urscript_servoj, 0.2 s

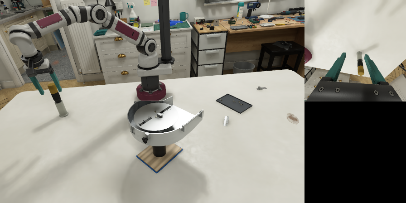R joints 50 44 55 -44 105 87, 275 -405 230, -21 -5 -98, 19 -98 1, 60. Camera 993 50 613, -83 -4 -56, 1 100 -9
servoj([0.8741, 0.7727, 0.9643, -0.7712, 1.8269, 1.5213])
rq_move(64)

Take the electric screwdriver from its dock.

servoj([0.9847, 0.8270, 0.8731, -0.8016, 1.9027, 1.5924])
